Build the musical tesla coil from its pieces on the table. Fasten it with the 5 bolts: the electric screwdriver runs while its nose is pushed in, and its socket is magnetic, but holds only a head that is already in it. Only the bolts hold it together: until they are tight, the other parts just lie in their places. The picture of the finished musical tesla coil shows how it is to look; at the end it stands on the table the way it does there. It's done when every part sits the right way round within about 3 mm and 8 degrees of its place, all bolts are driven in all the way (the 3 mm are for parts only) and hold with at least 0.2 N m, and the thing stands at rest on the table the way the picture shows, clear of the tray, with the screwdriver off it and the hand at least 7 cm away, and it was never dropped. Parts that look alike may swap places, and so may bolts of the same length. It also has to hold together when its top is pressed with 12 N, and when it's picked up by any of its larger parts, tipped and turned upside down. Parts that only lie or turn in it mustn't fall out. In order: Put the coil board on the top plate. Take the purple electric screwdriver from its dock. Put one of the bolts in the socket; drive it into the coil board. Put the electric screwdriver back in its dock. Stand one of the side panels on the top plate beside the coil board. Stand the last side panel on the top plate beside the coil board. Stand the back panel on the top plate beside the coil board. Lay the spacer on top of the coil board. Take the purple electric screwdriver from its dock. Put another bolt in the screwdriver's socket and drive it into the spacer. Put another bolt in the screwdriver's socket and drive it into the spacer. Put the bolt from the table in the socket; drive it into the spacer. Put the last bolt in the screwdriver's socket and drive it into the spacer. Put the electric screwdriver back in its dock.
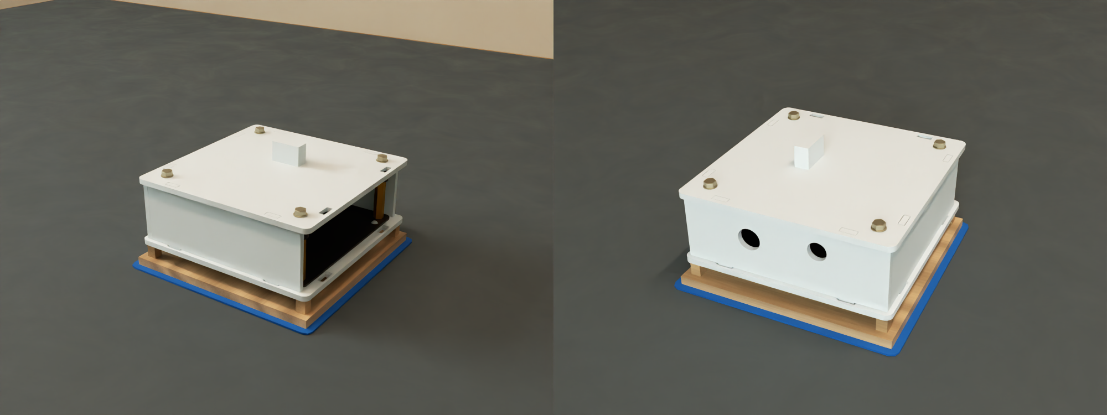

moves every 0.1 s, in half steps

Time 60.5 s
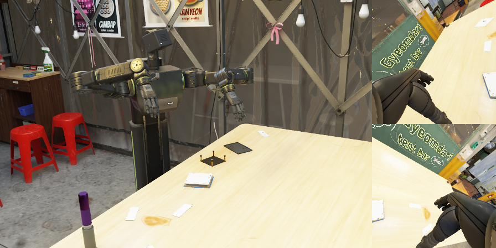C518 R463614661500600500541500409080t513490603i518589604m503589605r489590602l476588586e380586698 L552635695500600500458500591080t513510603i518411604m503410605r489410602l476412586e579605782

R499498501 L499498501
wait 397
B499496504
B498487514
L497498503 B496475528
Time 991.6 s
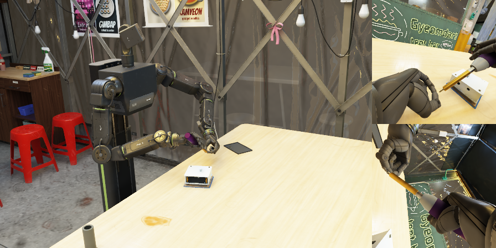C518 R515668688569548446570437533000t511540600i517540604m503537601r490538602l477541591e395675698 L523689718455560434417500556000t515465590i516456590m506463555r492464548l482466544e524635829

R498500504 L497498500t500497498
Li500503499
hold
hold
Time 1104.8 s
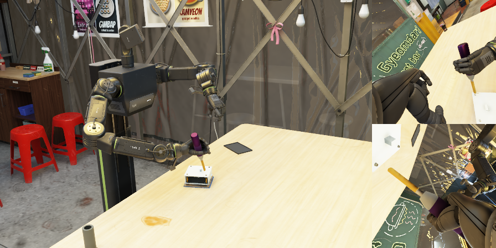C518 R520655644590517459544465582000t514541601i519541605m505537602r489538602l477548591e399633650 L529632674500600500456500590031t513491591i513431592m505463563r492467555l482467550e526595771

R497468503
R497470503
R497478503
hold
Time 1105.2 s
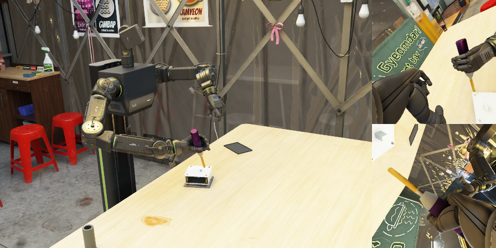C518 R519652643590517459544465582000t514541601i519541605m505537602r489538602l477548591e398632649 L529632674500600500456500590031t513491591i513431592m505463563r492467555l482467550e526595771

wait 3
R498496504
B500499500
B500493500
B500484500
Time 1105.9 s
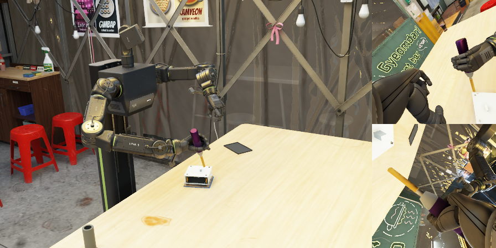C518 R519651643590517459544465582000t514541601i519541605m505537602r489538602l477548591e398631648 L529632674500600500456500590031t513491591i513431592m505463563r492467555l482467550e525595770

B500473500
B500464499
Ri496476486 B500457499
B499450499
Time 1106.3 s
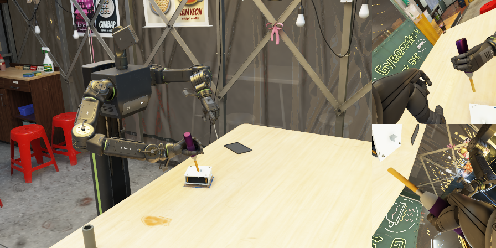C518 R511651631590517459545465582000t514541601i519541605m505537602r489538602l477548591e389631636 L521632662500600500457500590031t513491591i513431592m505463563r492467555l482467550e517595758

B499445500
B500441500
B500439499
B500438499
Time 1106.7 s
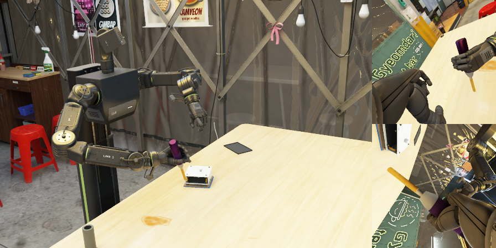C518 R496651610589517459545465582000t514541601i519542605m505537602r489538602l477548591e375631615 L507631641500600500457500590031t513491591i513431592m505463563r492467555l482467550e503595737

B500439499
B500441499
B499445499
B499451499
